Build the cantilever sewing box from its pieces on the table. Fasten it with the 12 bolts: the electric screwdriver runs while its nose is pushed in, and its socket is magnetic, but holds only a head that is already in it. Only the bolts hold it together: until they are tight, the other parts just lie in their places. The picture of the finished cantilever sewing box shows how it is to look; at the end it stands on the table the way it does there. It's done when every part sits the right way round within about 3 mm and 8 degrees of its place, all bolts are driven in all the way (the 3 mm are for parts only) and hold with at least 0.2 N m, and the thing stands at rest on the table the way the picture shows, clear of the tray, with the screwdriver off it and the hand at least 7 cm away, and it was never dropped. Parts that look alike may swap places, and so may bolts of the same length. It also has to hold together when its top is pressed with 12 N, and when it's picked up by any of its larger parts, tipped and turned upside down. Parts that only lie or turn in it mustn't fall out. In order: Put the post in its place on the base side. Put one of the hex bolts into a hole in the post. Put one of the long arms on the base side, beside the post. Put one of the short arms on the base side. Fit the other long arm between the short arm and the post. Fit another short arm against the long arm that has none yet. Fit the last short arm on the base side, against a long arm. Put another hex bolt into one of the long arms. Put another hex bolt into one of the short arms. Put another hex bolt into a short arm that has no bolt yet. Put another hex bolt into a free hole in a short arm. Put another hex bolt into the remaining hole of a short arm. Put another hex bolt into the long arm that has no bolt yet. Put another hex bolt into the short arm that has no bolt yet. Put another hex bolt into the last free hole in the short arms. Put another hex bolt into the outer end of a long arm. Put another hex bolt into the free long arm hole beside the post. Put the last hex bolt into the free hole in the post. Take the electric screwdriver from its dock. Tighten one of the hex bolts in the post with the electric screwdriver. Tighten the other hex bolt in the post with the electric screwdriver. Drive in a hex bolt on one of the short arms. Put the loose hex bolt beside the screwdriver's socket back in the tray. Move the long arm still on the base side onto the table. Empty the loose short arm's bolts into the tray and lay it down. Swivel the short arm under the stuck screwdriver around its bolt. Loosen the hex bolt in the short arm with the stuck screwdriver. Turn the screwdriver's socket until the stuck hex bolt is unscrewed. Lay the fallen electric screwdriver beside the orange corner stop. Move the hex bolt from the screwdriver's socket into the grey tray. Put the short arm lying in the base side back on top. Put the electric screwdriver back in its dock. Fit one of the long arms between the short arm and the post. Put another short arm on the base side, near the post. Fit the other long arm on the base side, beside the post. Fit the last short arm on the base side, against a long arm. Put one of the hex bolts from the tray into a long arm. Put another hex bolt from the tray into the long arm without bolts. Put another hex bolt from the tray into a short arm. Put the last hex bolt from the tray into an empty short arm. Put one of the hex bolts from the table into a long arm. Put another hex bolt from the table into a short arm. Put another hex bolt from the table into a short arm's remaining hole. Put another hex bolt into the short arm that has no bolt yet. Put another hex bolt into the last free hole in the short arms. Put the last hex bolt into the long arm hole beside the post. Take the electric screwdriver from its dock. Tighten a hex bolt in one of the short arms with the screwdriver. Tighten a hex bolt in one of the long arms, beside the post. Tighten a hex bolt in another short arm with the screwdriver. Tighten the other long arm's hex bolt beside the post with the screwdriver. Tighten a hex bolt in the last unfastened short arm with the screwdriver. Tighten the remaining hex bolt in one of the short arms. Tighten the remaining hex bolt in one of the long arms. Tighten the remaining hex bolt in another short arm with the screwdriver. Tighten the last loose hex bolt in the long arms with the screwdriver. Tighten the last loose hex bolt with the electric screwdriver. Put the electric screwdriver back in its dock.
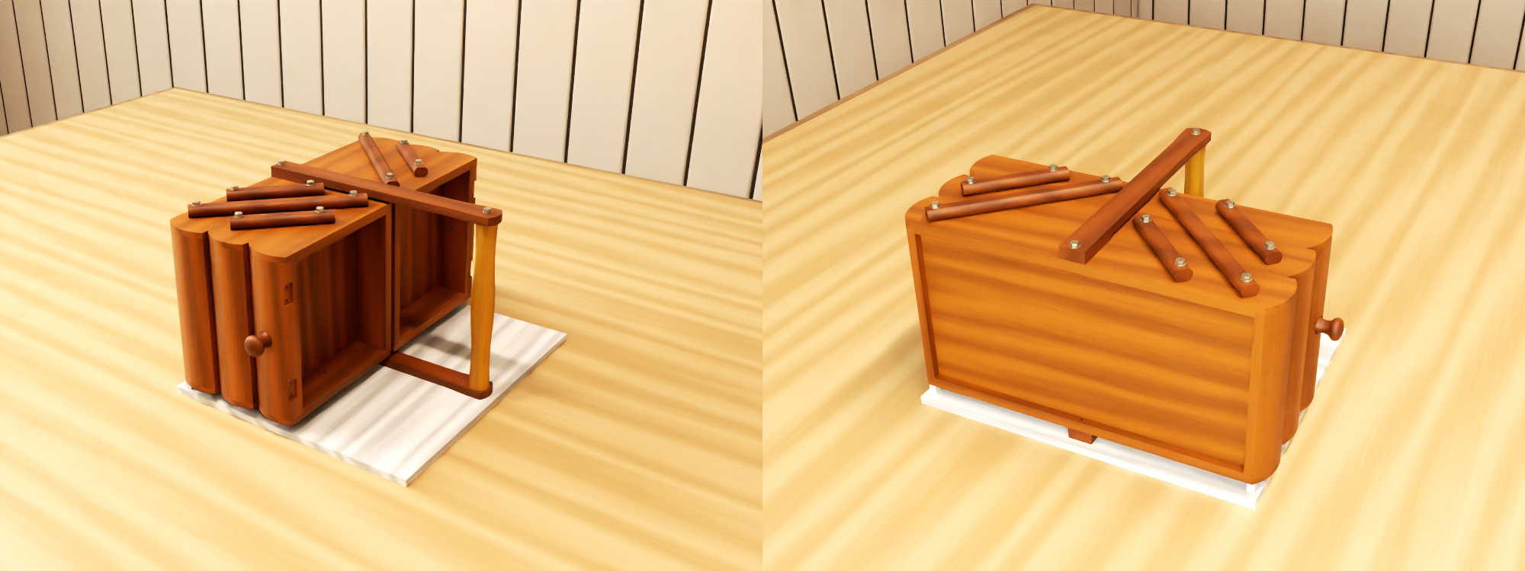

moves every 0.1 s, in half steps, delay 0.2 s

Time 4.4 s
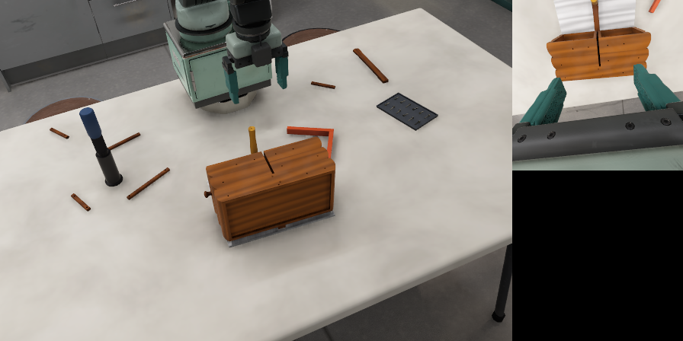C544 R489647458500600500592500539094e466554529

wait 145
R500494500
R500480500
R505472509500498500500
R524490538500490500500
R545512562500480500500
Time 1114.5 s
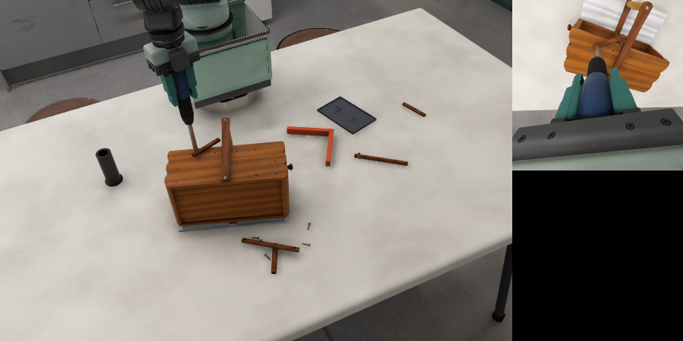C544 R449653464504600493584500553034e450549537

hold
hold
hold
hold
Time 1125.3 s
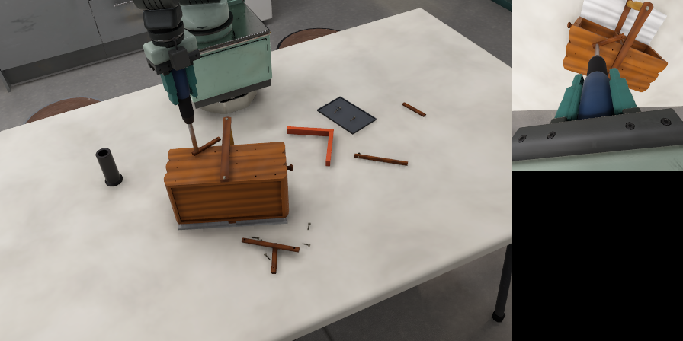C544 R449652464505600493584500554034e450549537

hold
hold
hold
hold
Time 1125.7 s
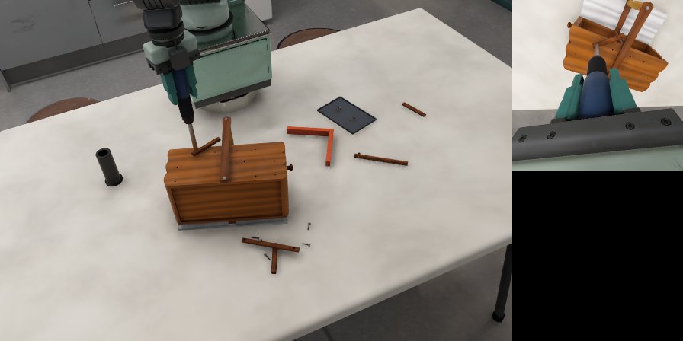C544 R449652464505600493584500554034e450549537

hold
hold
hold
hold
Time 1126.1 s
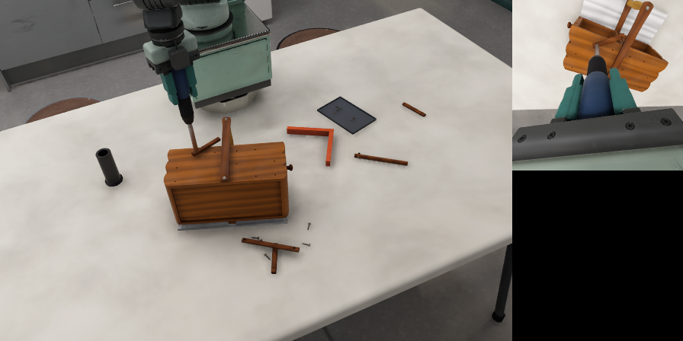C544 R449652464505600493585500553034e451549537

hold
hold
hold
hold
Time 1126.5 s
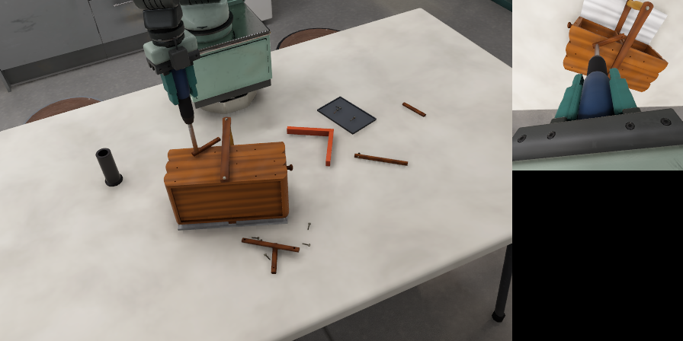C544 R450652464505600493584500554034e451549537

hold
hold
R500494500
hold
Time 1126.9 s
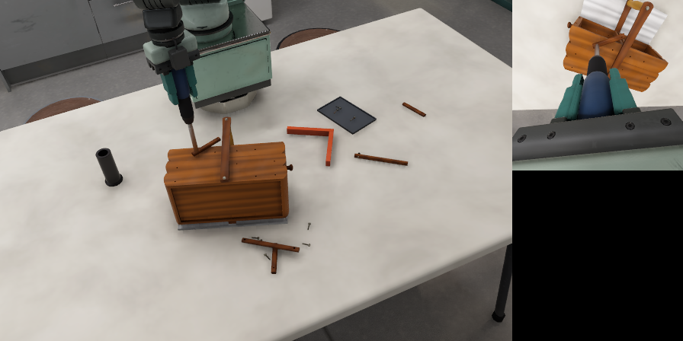C544 R449652464505600493584500553034e450549537

hold
hold
hold
hold
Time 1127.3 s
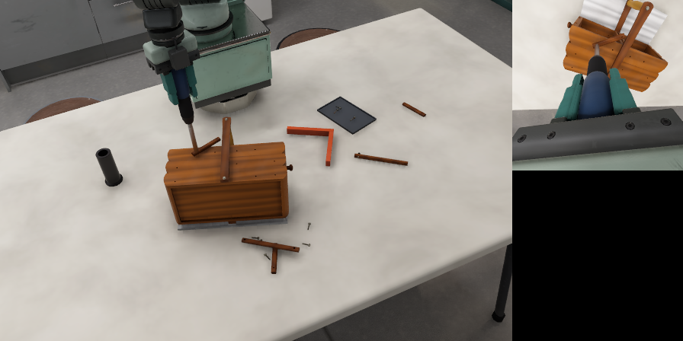C544 R449652464505600493585500553034e450549537

hold
R500494500
hold
hold
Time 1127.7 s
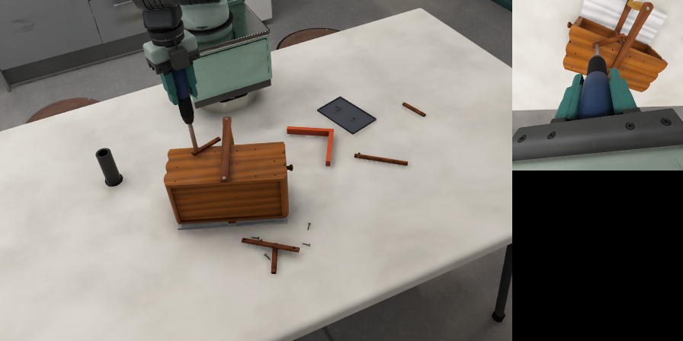C544 R449652464505600493585500553034e450549537

hold
hold
hold
hold
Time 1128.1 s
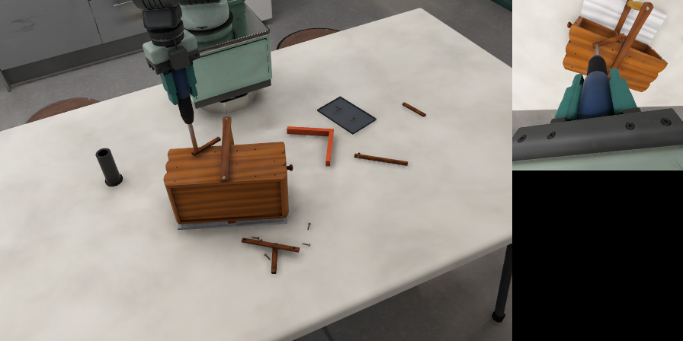C544 R449652464505600493584500554034e450549537

R500494500
hold
hold
hold
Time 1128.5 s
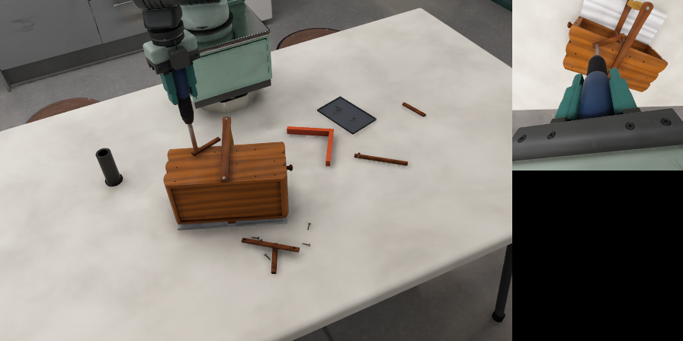C544 R449651464505600493585500553034e450549537

hold
hold
hold
hold
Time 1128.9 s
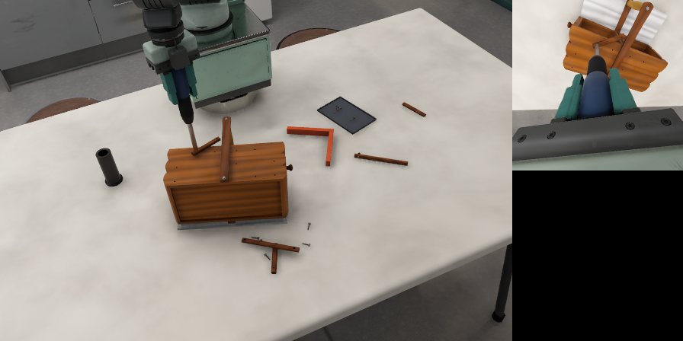C544 R449651464505600493584500553034e450549537

hold
hold
hold
hold
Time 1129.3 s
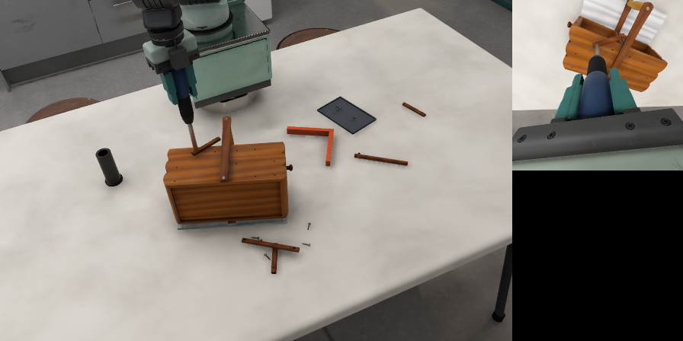C544 R449652464505600493585500553034e451549537

hold
hold
hold
hold
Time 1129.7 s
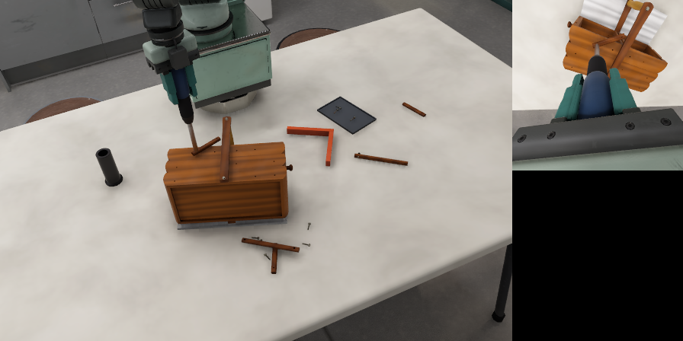C544 R449651464505600493585500553034e451549537

hold
hold
hold
hold
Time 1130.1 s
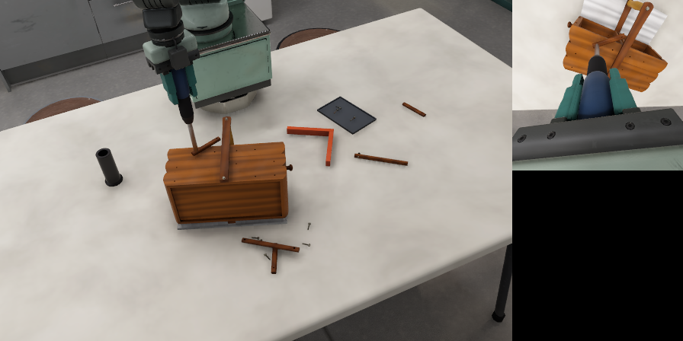C544 R449651464505600493584500554034e450549537

hold
hold
hold
hold
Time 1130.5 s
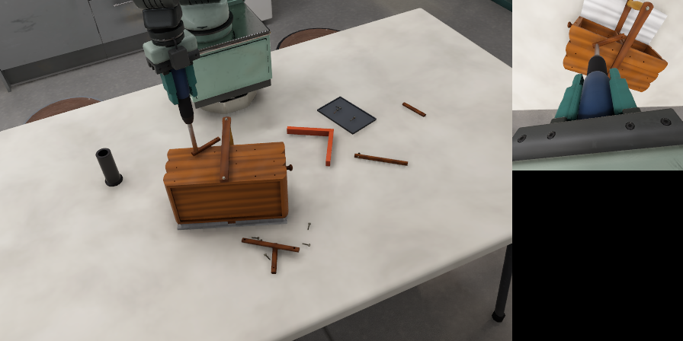C544 R449651464505600493584500554034e450549537

hold
hold
hold
hold
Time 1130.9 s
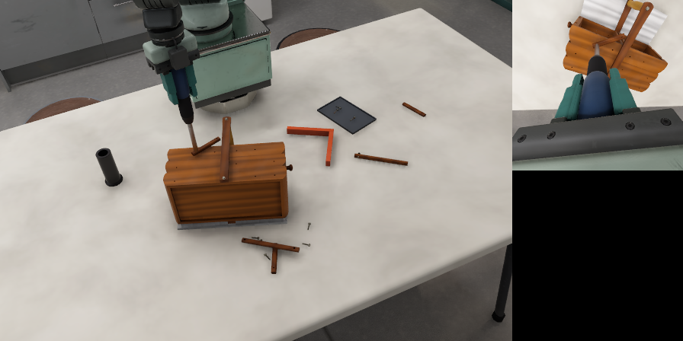C544 R449651464504600493584500554034e451549537

hold
hold
hold
hold
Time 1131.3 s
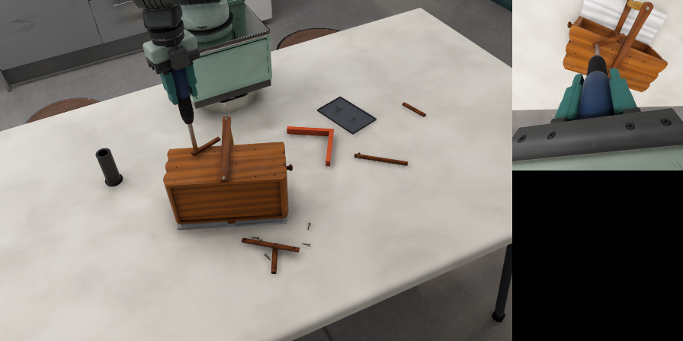C544 R449651464505600493584500554034e450549537

hold
hold
hold
hold
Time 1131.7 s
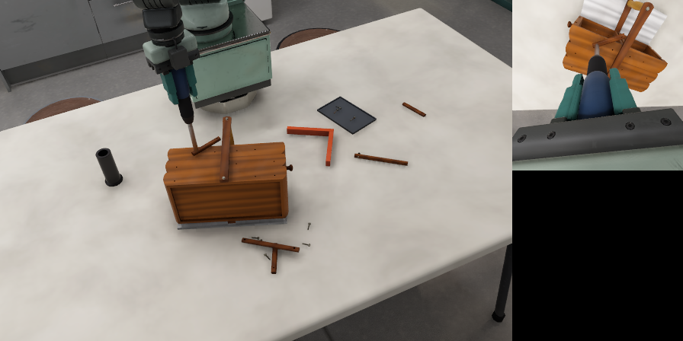C544 R449651464505600493584500554034e450549537

hold
hold
hold
hold
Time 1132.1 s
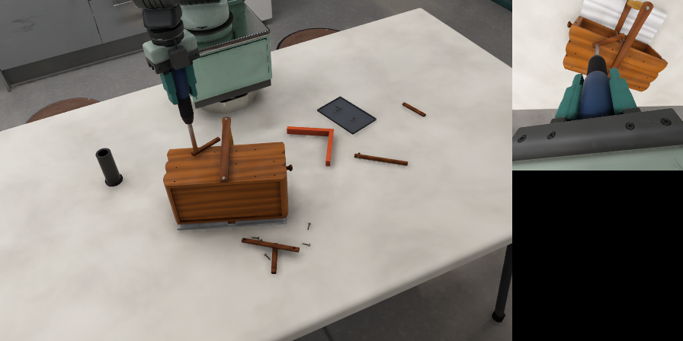C544 R449651464505600493584500554034e450549537

R500494500
hold
hold
hold
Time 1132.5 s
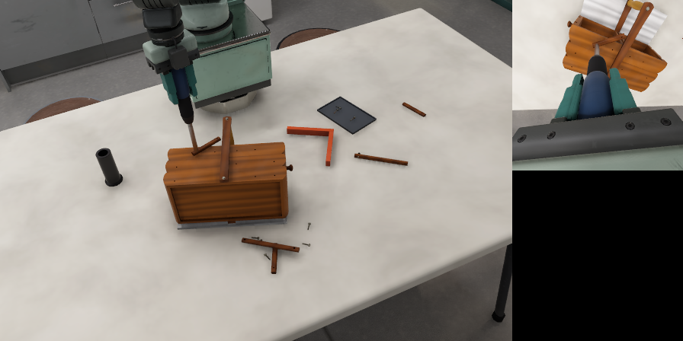C544 R449651464505600493584500553034e450549537

hold
R500492500
hold
hold
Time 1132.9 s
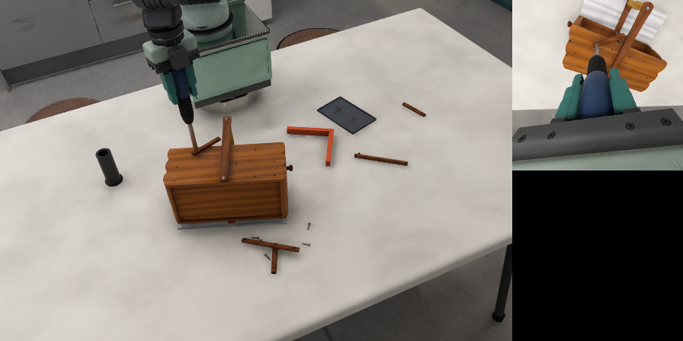C544 R449651464505600493585500553034e450549537

hold
hold
hold
hold
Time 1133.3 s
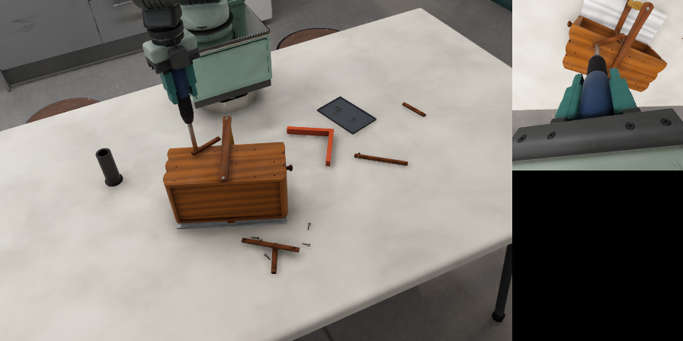C544 R449651464505600493584500553034e450549537

hold
hold
hold
hold
